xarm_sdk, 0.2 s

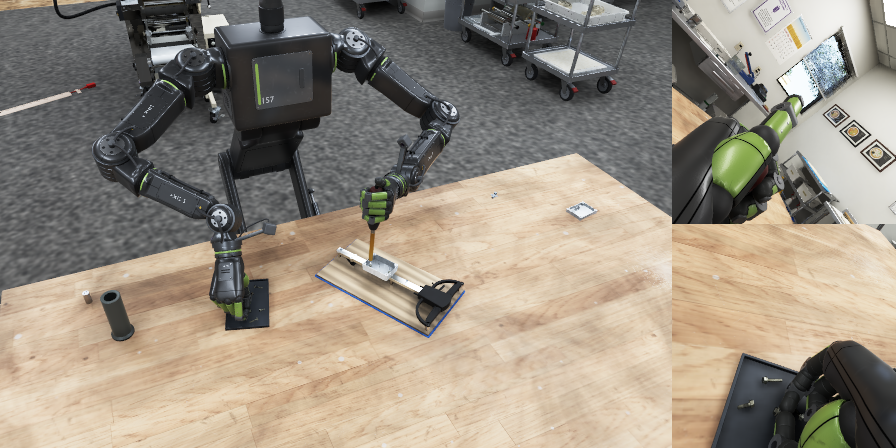R 568 -252 -2, 9 18 -98, 89 -45 0, 0, tips 18 40 104, 19 54 106, 6 45 63, -10 42 56, -22 42 51. L 552 2 245, -1 -99 13, -99 -1 -16, 0, tips 68 -94 80, 22 -37 72, 5 -31 65, -11 -29 64, -29 -43 74. Base. Camera 1404 -378 907, -73 30 -62, 37 93 1
right.set_servo_cartesian([568.1, -252.5, -2.4, -180.0, -11.9, 63.2])
right.set_gripper_position(0)
right.move_thumb(17.8, 40.3, 104.3)
right.move_index(19.1, 53.8, 106.2)
right.move_middle(6.4, 45.0, 62.9)
right.move_ring(-10.4, 42.4, 55.8)
right.move_little(-21.8, 41.7, 50.7)
left.set_servo_cartesian([552.3, 1.9, 244.7, -50.5, -78.3, 140.4])
left.set_gripper_position(0)
left.move_thumb(67.9, -94.2, 79.8)
left.move_index(21.6, -36.7, 72.3)
left.move_middle(4.9, -30.9, 65.1)
left.move_ring(-11.0, -29.3, 64.4)
left.move_little(-28.6, -43.3, 74.3)
base.move(0.0, 0.0, 0.0)

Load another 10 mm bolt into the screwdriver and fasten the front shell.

right.set_servo_cartesian([567.2, -252.2, 6.2, -180.0, -12.0, 63.1])
right.move_thumb(18.8, 44.3, 103.3)
right.move_index(20.1, 49.8, 105.0)
right.move_middle(6.4, 45.0, 62.8)
right.move_ring(-10.4, 43.3, 55.9)
right.move_little(-21.3, 41.7, 50.6)
left.set_servo_cartesian([551.9, 2.1, 245.2, -51.4, -78.4, 141.4])
left.move_thumb(64.6, -95.9, 80.0)
left.move_index(21.8, -36.9, 68.7)
left.move_middle(5.0, -33.3, 60.8)
left.move_ring(-11.7, -31.9, 60.3)
left.move_little(-28.7, -43.1, 72.6)
base.move(0.0, 0.1, 0.0)
